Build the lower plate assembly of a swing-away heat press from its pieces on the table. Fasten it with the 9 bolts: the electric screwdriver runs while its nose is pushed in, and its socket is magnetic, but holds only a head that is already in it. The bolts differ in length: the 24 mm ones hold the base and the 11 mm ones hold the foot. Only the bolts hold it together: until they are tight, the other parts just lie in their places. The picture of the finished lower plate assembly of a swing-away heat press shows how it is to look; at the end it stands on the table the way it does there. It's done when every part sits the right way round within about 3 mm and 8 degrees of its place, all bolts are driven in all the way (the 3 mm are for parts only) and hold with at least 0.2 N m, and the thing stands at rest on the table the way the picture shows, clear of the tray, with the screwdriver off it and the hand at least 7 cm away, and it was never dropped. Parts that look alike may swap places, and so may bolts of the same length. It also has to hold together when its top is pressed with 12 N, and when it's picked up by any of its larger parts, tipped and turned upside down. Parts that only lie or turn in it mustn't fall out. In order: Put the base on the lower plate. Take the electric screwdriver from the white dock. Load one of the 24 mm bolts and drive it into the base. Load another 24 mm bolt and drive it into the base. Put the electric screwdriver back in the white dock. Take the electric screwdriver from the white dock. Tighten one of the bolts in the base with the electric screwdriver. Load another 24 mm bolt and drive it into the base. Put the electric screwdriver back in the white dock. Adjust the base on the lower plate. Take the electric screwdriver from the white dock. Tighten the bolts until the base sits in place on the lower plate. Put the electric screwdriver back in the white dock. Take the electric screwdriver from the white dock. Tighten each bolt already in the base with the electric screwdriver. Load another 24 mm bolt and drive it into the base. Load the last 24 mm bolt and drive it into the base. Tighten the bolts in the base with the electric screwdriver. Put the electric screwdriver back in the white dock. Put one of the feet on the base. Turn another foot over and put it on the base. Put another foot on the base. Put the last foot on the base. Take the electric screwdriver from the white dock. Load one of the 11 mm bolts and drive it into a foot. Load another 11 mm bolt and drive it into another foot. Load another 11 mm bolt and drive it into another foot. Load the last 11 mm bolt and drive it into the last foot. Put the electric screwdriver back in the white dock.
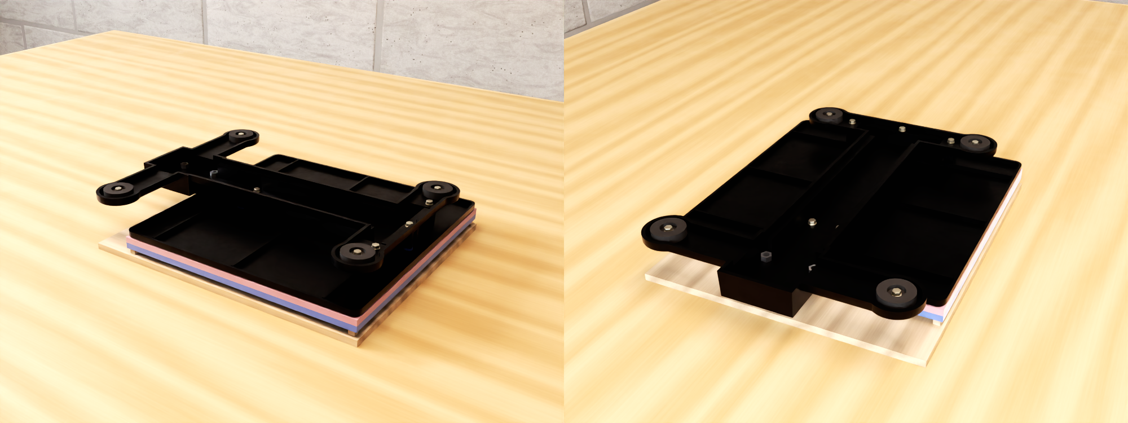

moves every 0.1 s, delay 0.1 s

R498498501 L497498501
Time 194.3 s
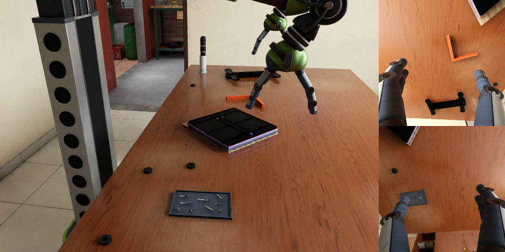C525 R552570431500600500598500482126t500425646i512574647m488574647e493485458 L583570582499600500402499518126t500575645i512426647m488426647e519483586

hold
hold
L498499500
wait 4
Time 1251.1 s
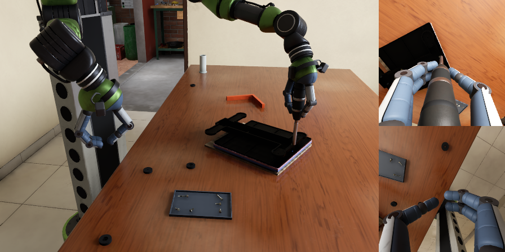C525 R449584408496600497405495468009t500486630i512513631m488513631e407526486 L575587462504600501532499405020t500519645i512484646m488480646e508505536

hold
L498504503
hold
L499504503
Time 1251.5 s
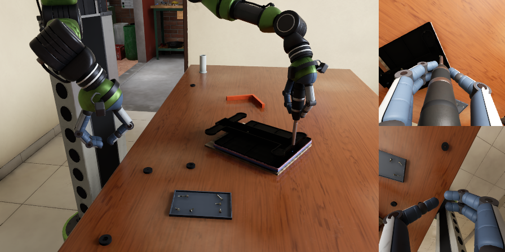C525 R449584408496600497405495468009t500486630i512513631m488513631e407526486 L575587462504600501532500405020t500519645i512484646m488480646e508505536

Lt500469482
hold
hold
Lt500469483
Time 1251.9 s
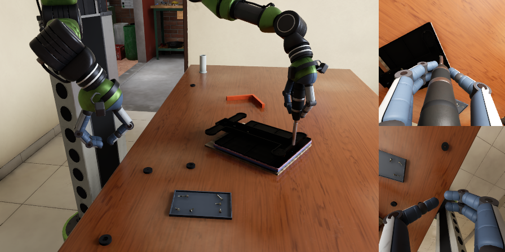C525 R449584408496600497405495468009t500486630i512513631m488513631e407526486 L575587462504600501532499405020t500519645i512484646m488480646e508505536

hold
hold
hold
hold
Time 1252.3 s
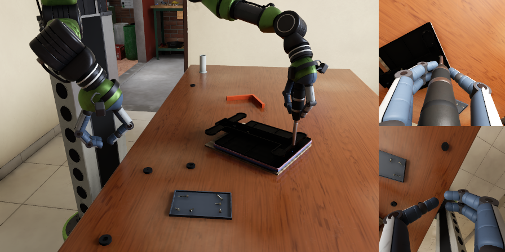C525 R449584408496600497405495468009t500486630i512513631m488513631e407526486 L575587462504600501532499405020t500519645i512484646m488480646e508505536

hold
hold
Lm500528488
hold
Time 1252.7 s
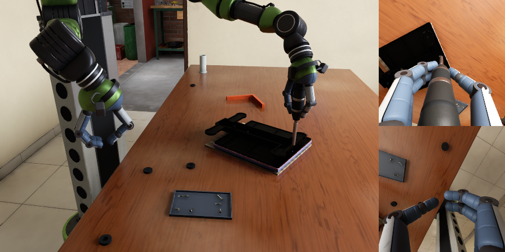C525 R449584408496600497405495468009t500486630i512513631m488513631e407526486 L575587462504600501532499405020t500519645i512484646m488480646e508505536

hold
hold
hold
L499504503
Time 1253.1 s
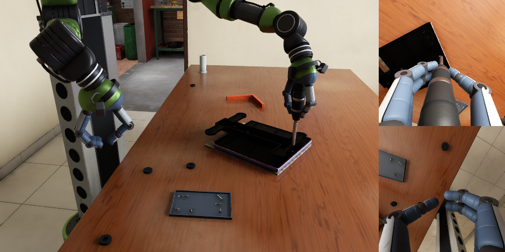C525 R449584408496600497405495468009t500486630i512513631m488513631e407526486 L575587462504600501532499405020t500519645i512484646m488480646e508505536

hold
hold
L499504503
hold
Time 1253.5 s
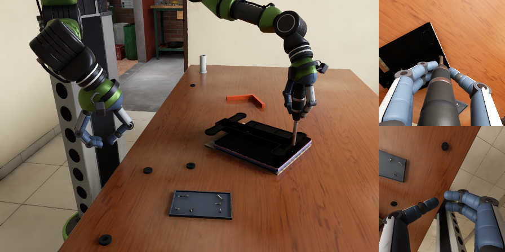C525 R449584408496600497405495468009t500486630i512513631m488513631e407526486 L575587462504600501532499405020t500519645i512484646m488480646e508505536

hold
hold
hold
Li500521491
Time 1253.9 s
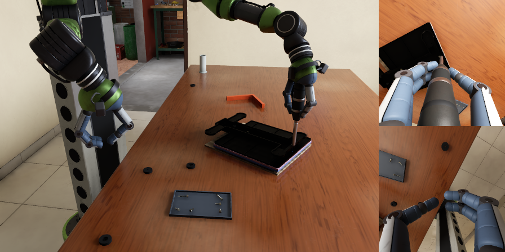C525 R449584408496600497405495468009t500486630i512513631m488513631e407526486 L575587462504600501532499405020t500519645i512484646m488480646e508505536

hold
hold
hold
hold
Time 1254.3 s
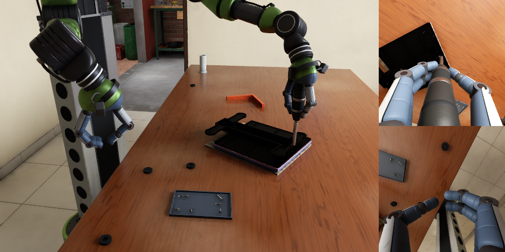C525 R449584408496600497405495468009t500486630i512513631m488513631e407526486 L575587462504600501532499405020t500519645i512484646m488480646e508505536

hold
hold
hold
hold
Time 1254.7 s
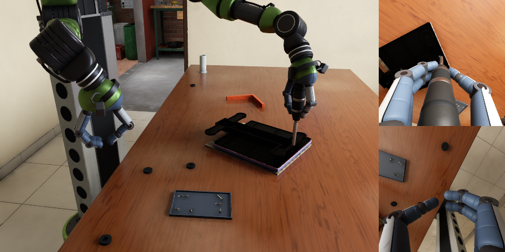C525 R449584408496600497405495468009t500486630i512513631m488513631e407526486 L575587462504600501532499405020t500519645i512484646m488480646e508505536

hold
L498505503
hold
hold
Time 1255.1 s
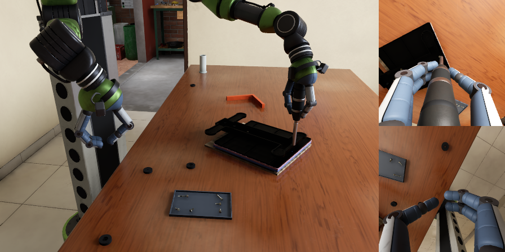C525 R449584408496600497405495468009t500486630i512513631m488513631e407526486 L575587462504600501532499405020t500519645i512484646m488480646e508505536

hold
hold
hold
L498504504
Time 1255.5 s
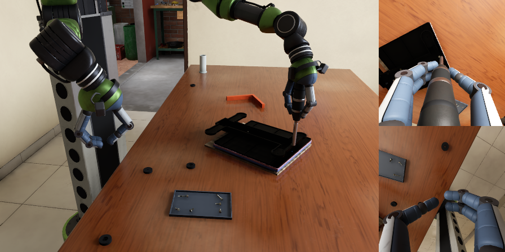C525 R449584408496600497405495468009t500486630i512513631m488513631e407526486 L575587462504600500532499405020t500519645i512484646m488480646e508505535

hold
hold
hold
hold
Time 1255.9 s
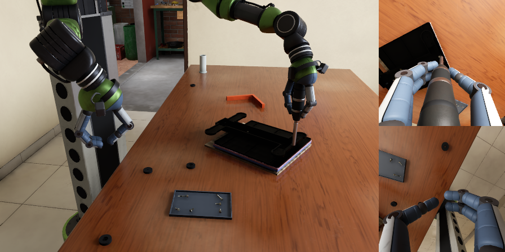C525 R449584408496600497405495468009t500486630i512513631m488513631e407526486 L575587462504600500532499405020t500519645i512484646m488480646e508505536

hold
hold
hold
hold
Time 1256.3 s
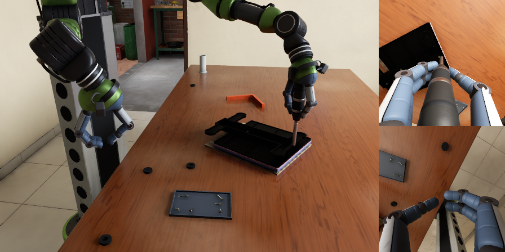C525 R449584408496600497405495468009t500486630i512513631m488513631e407526486 L575587462504600500532499405020t500519645i512484646m488480646e508505536

Lt500469482
hold
hold
hold
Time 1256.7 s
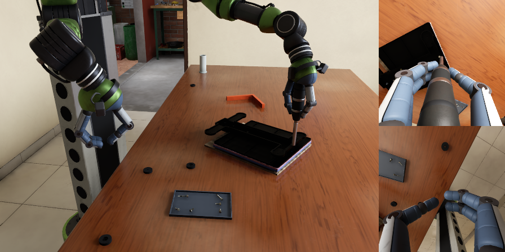C525 R449584408496600497405495468009t500486630i512513631m488513631e407526486 L575587462504600500532499405020t500519645i512485646m488480646e508505536

Li500520491
L498505503
hold
hold
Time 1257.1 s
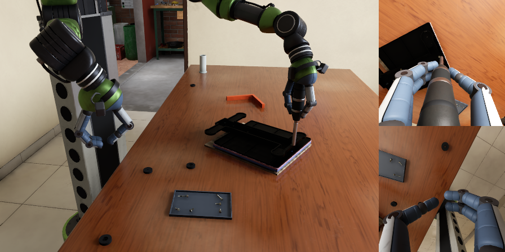C525 R449584408496600497405495468009t500486630i512513631m488513631e407526486 L575587462504600500532499405020t500519644i512485646m488480646e508505536

hold
hold
hold
L498504504
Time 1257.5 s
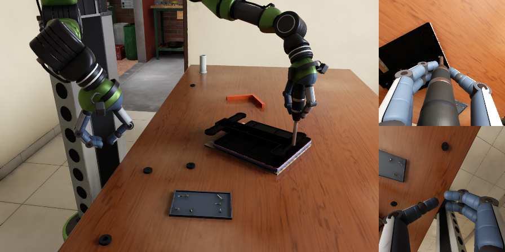C525 R449584408496600497405495468009t500486630i512513631m488513631e407526486 L575587462504600501532499405020t500519644i512485646m488480646e508505535

hold
hold
hold
hold
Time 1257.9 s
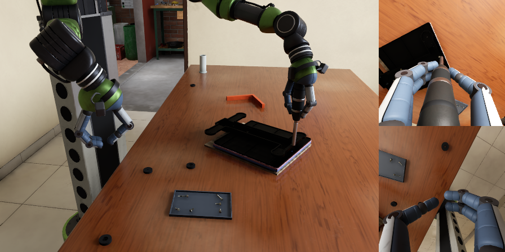C525 R449584408496600497405495468009t500486630i512513631m488513631e407526486 L575587462504600500532499405020t500519644i512485646m488480646e508505536

hold
hold
hold
hold
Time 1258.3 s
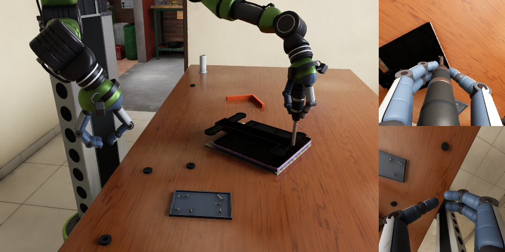C525 R449584408496600497405495468009t500486630i512513631m488513631e407526486 L575587462504600501532499405020t500519644i512485646m488480646e508505536

Lm500528487
L499503503
L499502503
L499498503
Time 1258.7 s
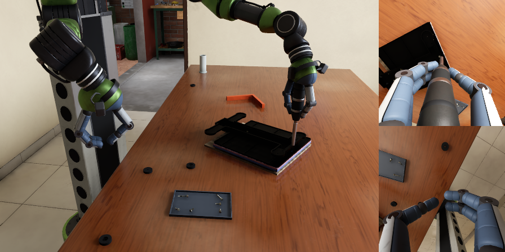C525 R449584408496600497405495468009t500486630i512513631m488513631e407526486 L575587462504600501532499405020t500519644i512485646m488480646e508505536

L499493503
L499486503
L500478503
L500474502
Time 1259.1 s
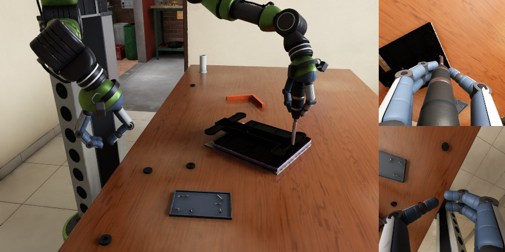C525 R449584408496600497405495468009t500486630i512513631m488513631e407526486 L575584462504600501532500405020t500519644i512485646m488480646e507506537

L499476501
L499483501
hold
hold
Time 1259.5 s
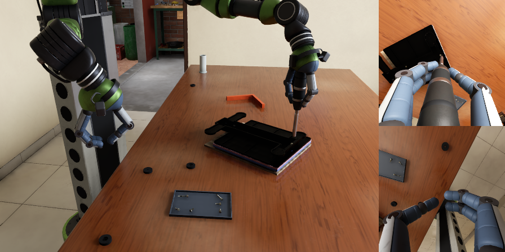C525 R449584408496600497405495468009t500486630i512513631m488513631e407526486 L575579462504600501532500405020t500519644i512485646m488480646e506507538

hold
hold
hold
hold
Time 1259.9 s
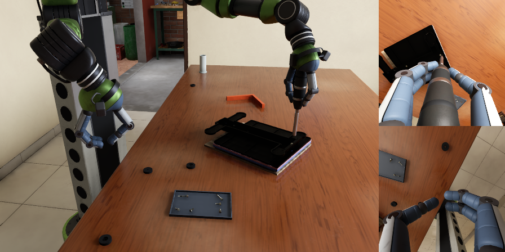C525 R449584408496600497405495468009t500486630i512513631m488513631e407526486 L575578462504600501532500405020t500519644i512485646m488480646e506507538

hold
L499498501
hold
hold
hold
hold
hold
hold
hold
hold
hold
hold
hold
hold
hold
hold
hold
hold
hold
hold
hold
hold
hold
hold
hold
hold
hold
hold
Lt500469483
hold
hold
hold
hold
hold
hold
hold
hold
hold
hold
hold
hold
hold
hold
hold
hold
hold
hold
hold
hold
hold
hold
hold
hold
hold
hold
hold
hold
hold
hold
hold
hold
hold
hold
hold
hold
hold
hold
Lm500529487
hold
hold
hold
hold
hold
hold
hold
hold
hold
hold
hold
hold
hold
hold
hold
hold
Li500519492
hold
hold
hold
hold
hold
hold
hold
hold
hold
hold
hold
hold
hold
hold
hold
hold
hold
hold
hold
hold
hold
hold
hold
hold
hold
hold
hold
hold
hold
hold
hold
hold
hold
hold
hold
hold
hold
hold
hold
hold
hold
hold
hold
hold
hold
hold
hold
hold
hold
hold
hold
hold
hold
hold
hold
hold
hold
hold
hold
hold
hold
hold
hold
hold
hold
hold
hold
hold
hold
hold
hold
hold
hold
hold
hold
Lm500529486
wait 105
L500497504500501498500
L502497508500502496500
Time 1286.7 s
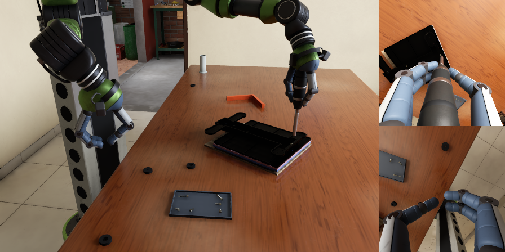C525 R449584408496600497405495468009t500486630i512513631m488513631e407526486 L575578462504600501532500405020t500519644i512485646m488480646e506508538

L506495516501504493500
L510493526501506489500
L515491538503509484500
L520489549505512479500
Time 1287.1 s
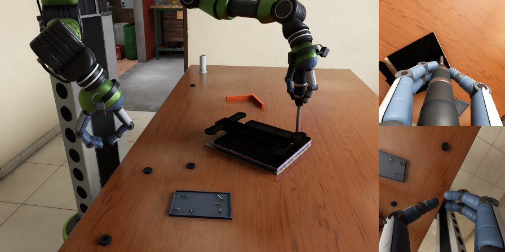C525 R449584408496600497405495468009t500486630i512513631m488513631e407526486 L578577469514599502527498404020t500519644i512485646m488480646e502512543

L524488556508514476500
L527486561510514476500
L528486563513514476500
L529486564515513478500
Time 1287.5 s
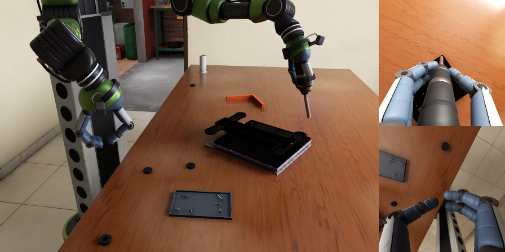C525 R449584409496600497405495468009t500486630i512513631m488513631e407526486 L587573486539592507512502401020t500519644i512485646m488480646e495519554

L529486564516513479500
L529486564518512480500
L530486564519512482500
L529486564520511483500
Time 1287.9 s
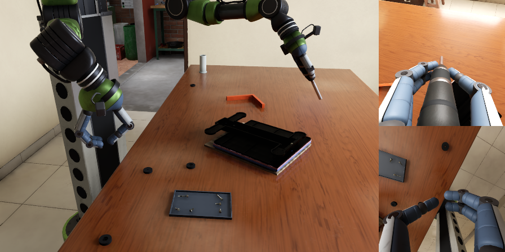C525 R449584408496600497405495468009t500486630i512513631m488513631e407526486 L595570504557581514501517401020t500519644i512485646m488480646e491521560

L530486565520511485500
L529487565521511486500
L529487566522511487500
L528488565522510488500
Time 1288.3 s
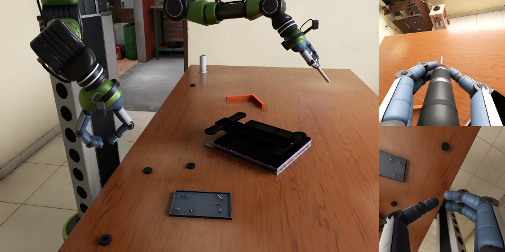C525 R449584409496600497405495468009t500486630i512513631m488513631e407526486 L606565527573564523493541409020t500519644i512485646m488480646e488523567

L529487565523510490500
L529487564523510491500
L530487564523510493500
L530487564523509494500
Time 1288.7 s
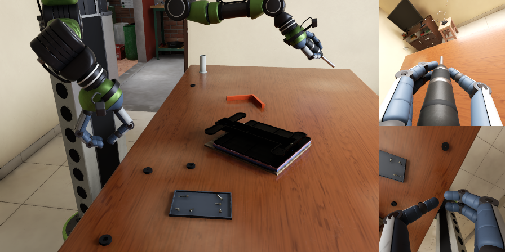C525 R449584409496600497405495468009t500486630i512513631m488513631e407526486 L616561547582550528489562422020t500519644i512485646m488480646e489523570

L530487564523509495500
L530486564524509496500
L530486565524510498500
L530486565524510499500
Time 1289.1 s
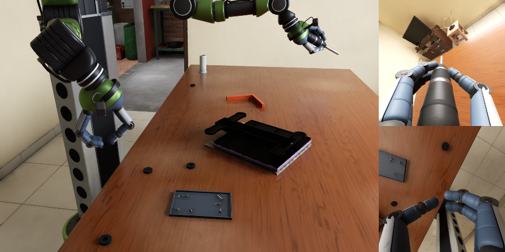C525 R449584409496600497405495468009t500486630i512513631m488513631e407526486 L626557567587538530485580442020t500519644i512485646m488480646e494522573

L530486565523510500500
L529486565523511501500
L529485565522511503500
L529484565522511505500
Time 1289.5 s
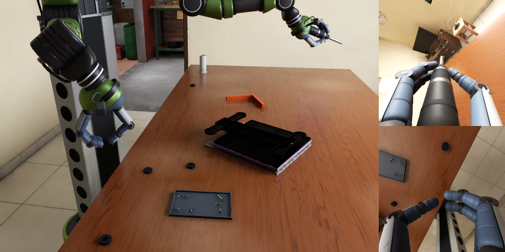C525 R449584409496600497405495468009t500486630i512513631m488513631e407526486 L635553587591532528479591465020t500519644i512485646m488480646e502519577

L525485564522511506500
L518486563521512506500
L506489560521512506500
L492492557521513506500
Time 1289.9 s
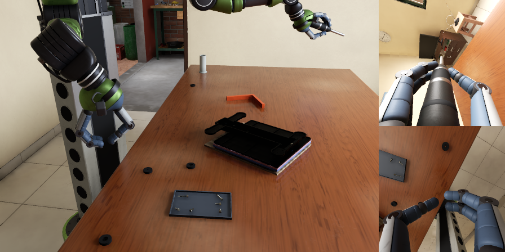C525 R449584409496600497405495468009t500486630i512513631m488513631e407526486 L642550606592531524470595490020t500519644i512485646m488480646e510515584

L476496553521513506500
L461499549521513506500
L450501546521513507500
L444502544521512508500
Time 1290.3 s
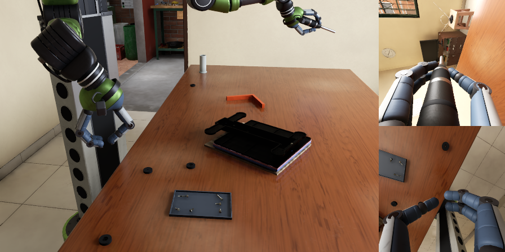C525 R449584409496600497405495468009t500486630i512513631m488513631e407526486 L633549622593533517464592516019t500519644i512485646m488480646e504517588

L442502544521512509500
L442502544521511510500
L442502544520511511500
L442503543519511512500
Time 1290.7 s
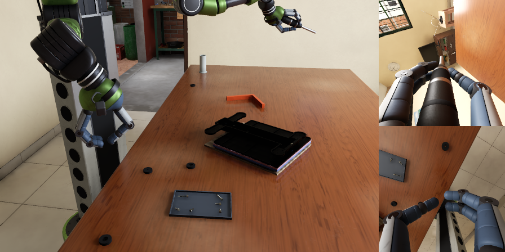C525 R449584409496600497405495468009t500486630i512513631m488513631e407526486 L616551636591539513459582540019t500519644i512485646m488480646e492522589

L442502543519510513500
L442502543518510514500
L442502543517509516500
L442502543516509517500
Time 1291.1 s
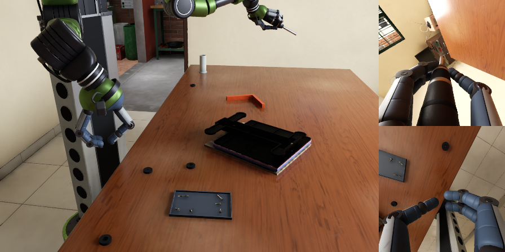C525 R449584409496600497405495468009t500486630i512513631m488513631e407526486 L598552649586550512454565560019t500519644i512485646m488480646e484524589

L442502544515509518500
L441503544514509519500
L441503544513509520500
L441503544512508521500
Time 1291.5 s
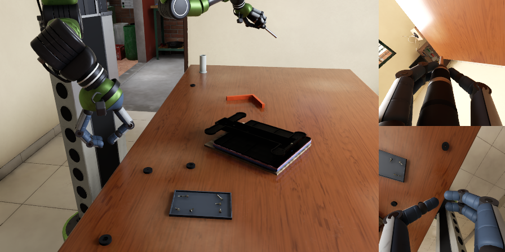C525 R449584409496600497405495468009t500486630i512513631m488513631e407526486 L580554662575565512449546573019t500519644i512485646m488480646e480524590

L442502544511508522500
L442502543510508523500
L443501544508509523500
L443501544507509524500
